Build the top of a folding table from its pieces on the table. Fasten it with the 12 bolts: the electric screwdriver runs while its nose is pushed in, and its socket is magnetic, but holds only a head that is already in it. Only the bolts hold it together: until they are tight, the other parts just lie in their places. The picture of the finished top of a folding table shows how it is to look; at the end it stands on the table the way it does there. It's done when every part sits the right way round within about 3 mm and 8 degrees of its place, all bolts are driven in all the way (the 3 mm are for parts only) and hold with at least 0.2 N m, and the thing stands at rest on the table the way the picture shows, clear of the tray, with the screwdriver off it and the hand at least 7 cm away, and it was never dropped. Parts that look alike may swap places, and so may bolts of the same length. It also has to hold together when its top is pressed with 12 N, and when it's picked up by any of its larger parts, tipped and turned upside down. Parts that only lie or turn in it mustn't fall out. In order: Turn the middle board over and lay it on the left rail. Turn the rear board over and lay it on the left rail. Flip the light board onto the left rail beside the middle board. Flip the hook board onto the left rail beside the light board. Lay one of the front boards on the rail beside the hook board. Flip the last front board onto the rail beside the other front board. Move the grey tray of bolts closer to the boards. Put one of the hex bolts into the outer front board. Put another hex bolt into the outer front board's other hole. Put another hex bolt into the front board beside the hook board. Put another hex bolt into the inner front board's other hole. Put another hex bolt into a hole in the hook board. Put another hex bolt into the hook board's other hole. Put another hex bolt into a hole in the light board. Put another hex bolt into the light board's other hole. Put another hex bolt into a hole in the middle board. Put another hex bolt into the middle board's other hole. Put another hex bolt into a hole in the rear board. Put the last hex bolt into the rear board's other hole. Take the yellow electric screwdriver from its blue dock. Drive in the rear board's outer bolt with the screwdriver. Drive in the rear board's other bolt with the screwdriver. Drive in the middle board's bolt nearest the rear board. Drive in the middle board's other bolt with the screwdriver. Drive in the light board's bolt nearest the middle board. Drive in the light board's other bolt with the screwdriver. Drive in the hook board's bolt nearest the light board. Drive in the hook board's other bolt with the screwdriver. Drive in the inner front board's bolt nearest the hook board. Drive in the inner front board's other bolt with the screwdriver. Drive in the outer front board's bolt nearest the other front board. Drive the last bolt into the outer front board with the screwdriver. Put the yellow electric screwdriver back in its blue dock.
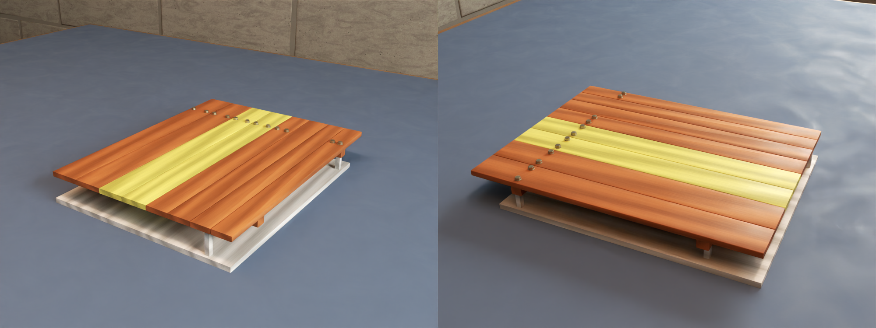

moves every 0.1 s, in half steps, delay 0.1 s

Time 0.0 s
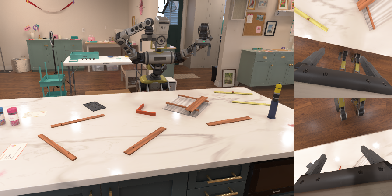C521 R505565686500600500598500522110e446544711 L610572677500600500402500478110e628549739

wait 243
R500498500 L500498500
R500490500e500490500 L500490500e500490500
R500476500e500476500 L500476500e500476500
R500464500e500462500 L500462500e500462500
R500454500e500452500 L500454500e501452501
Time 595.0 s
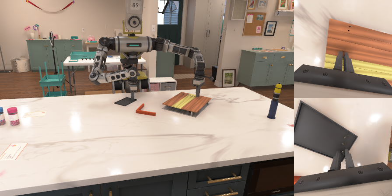C521 R475646622497598517481482597007e408608627 L595636614500600500445500416006e598568685

hold
R500502500500500500493
hold
hold
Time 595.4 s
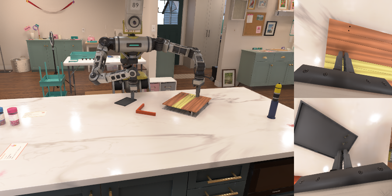C521 R475646622497598518481482597006e409608627 L595636614500600500445500416006e598568685

R500500500
R500494500
R501492501
hold
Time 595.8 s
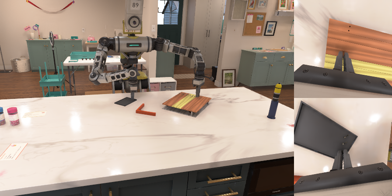C521 R476645622497598517481482597006e409608627 L595636614500600500445500416006e598568685

R489500485
R474500462
R474500462
R487500482
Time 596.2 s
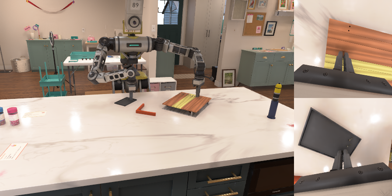C521 R472645617497598518481482597006e407606626 L595636614500600500445500416006e598568685

R499502496
R500506497500500500515
R500506497500500500504
R500504500
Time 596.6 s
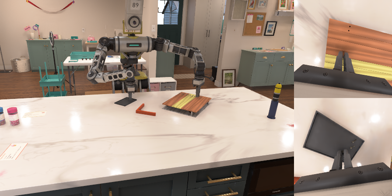C521 R471646616497598518481482597021e405606626 L595636614500600500445500416006e598568685

R504502502493500498500
R507500502483500496500
R508500500479500495500
R510502502478500496500
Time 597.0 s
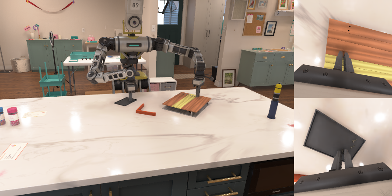C521 R473646616499600508481492598010e404606627 L595636614500600500445500416006e598568685

R507504502485500498500
R504506502493500498500
hold
hold
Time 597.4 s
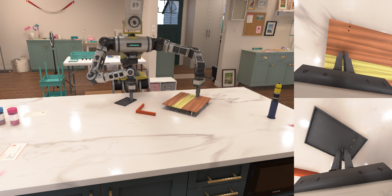C521 R474647616500600500481500598010e404607627 L595636614500600500445500416006e598568685

R500502500500500500503
R500502500500500500503
R500502500500500500496
hold
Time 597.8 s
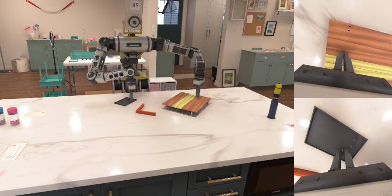C521 R474647616500600500481500598013e404607628 L595636614500600500445500416006e598568685

hold
hold
R500502500500500500495
hold
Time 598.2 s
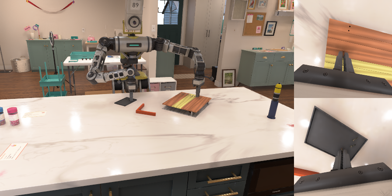C521 R474647616500600500481500598002e404607628 L595636614500600500445500416006e598568685

hold
hold
hold
hold
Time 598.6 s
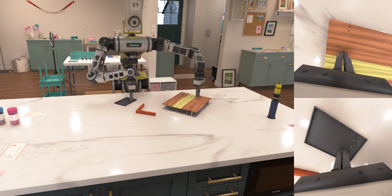C521 R474647616500600500481500598002e404607628 L595636614500600500445500416006e598568685

hold
hold
hold
hold
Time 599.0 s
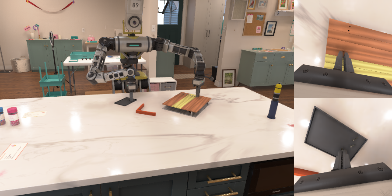C521 R474647616500600500481500598002e404607628 L595636614500600500445500416006e598568685

hold
hold
hold
hold
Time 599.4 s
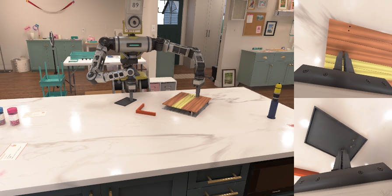C521 R474647616500600500481500598002e404607628 L595636614500600500445500416006e598568685

hold
hold
hold
R500498500
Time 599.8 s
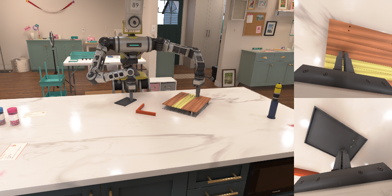C521 R474647616500600500481500598002e404607628 L595636614500600500445500416006e598568685

R500488500
R499472499 L500502500
R501450499
R503436500501498499500 L499504499500500500514
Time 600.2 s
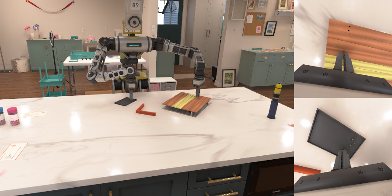C521 R473642616500600500481500598002e404606627 L595636614500600499445500416006e598568685

R504434502501492499500e510474469 L499502499500500500509
R508442500504484496500e502456458 Le500494497
R520458501508466488500e494448457
R531476505510448481500
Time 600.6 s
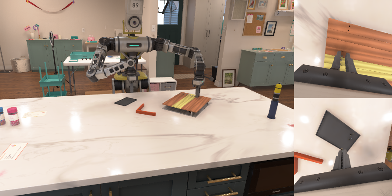C521 R475629616503600502472499596002e406600620 L595636614500600499445500416015e598568685

R539490505510434475500
R545498505507426469500 L501496501
R545500505503426465500 L501488501
R545500505501426462500 L496476501500502500500
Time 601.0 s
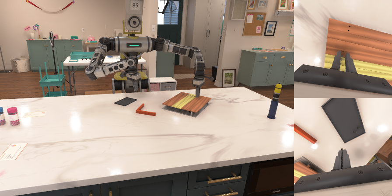C521 R484627618519597514429504570002e405596617 L595635614500600499445500416015e598568685

R545498505496428460500 L477466504501504501500
R542498505494428457500 L456460508501508501500
R542498505490430456500 L432460508500512500500
R542498505487432453500 L413462511500516500500
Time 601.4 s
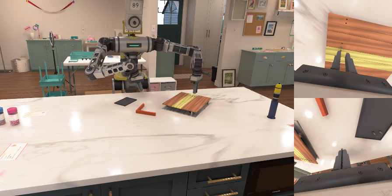C521 R493627619537589526408531524002e405596617 L588628615500600500441500419015e598566686

R542498505483436451500 L404466513500518500500
R542496505480438448500 L402468513500520500500
R545494505477440445500 L401470516501520501500
R545494505475442445500 L403470517501518501500
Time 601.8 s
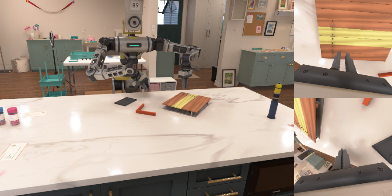C521 R503626620553577537426563477002e406599619 L567620618500600499431500428015e598565684

R545494505472446445500 L401470516501518501500
R544496507469450442500 L404474513500518500500
R542496505466452439500 L413480511500518500500e481500449
R542494505465456437500 L429490510501514501500
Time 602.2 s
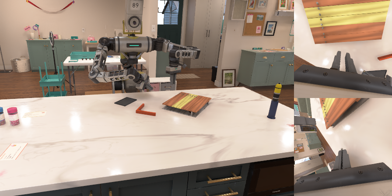C521 R512625621566560546473575440002e410603622 L547615622500600499422500438015e595566676

R542494505462460437500 L454500506501508501500
R542494505461464436500 L477504502501504501500
R542494505460468434500 L492504500
R541494504460472434500
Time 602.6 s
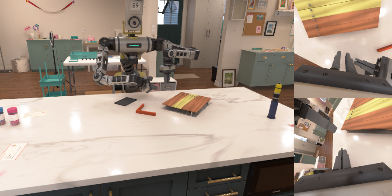C521 R523623622576537553531551420002e418610628 L538614623500600500418500442015e592567669

R541496504458476435500
R541496506461482438500
R540498512467488451500
R537500518478494466500
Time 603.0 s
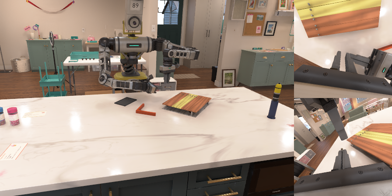C521 R530622623580520556555512417002e425612632 L538614622500600500418500442015e592567669

R529502517488498484500
R519504512
R510502508
hold
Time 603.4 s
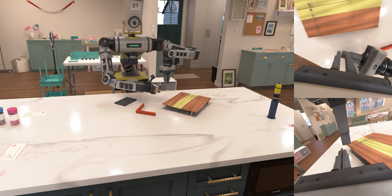C521 R536623626581515556557500418002e431614635 L538614622500600500418500442015e592567669

R500500500
hold
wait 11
L498504504
L495510507
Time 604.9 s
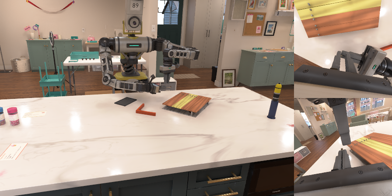C521 R536623626581516556557500418002e431614635 L538615623500600500418500442015e593567669

L495518510
L494522511
L497522508
L497516503
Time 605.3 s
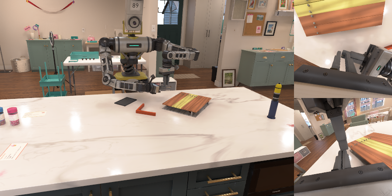C521 R536623626581516556557500418002e431614635 L537619625500600500418500442015e593569670

L500508500
L500504500
hold
hold
L500500500500500500495
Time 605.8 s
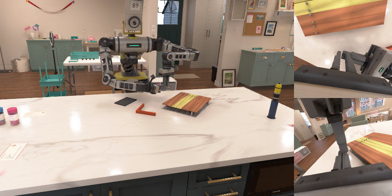C521 R536623626581516556557500418002e431614635 L537620625499600500418500442015e593569671

hold
hold
hold
L500500500500500500490
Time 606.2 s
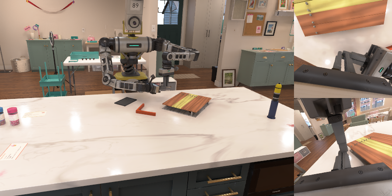C521 R536623626581516556557500418002e431614635 L537620625499600500418500442010e593569671

hold
hold
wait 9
R500500500500500500514
R500500500500500500508
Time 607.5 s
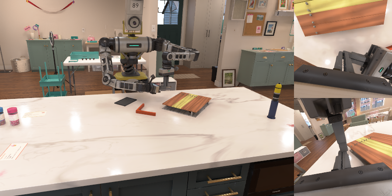C521 R536623626581516556557500418004e431614635 L537620625499600500418500442006e593569671

hold
R493498495 L500496500
R485498489501500501500 L503490497
R470500484505502512500 L516486494499498499500
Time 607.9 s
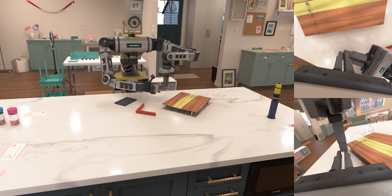C521 R535623625581516556557501418010e430613634 L537619625499600500418500442006e593569671

R454502485507504526500e460494488 L533488492500494500500
R441508494513508545500 L556496490500490500500
R433516503519516561500 L577508487500486500500
R429520507519522569500 L590518486500484500500
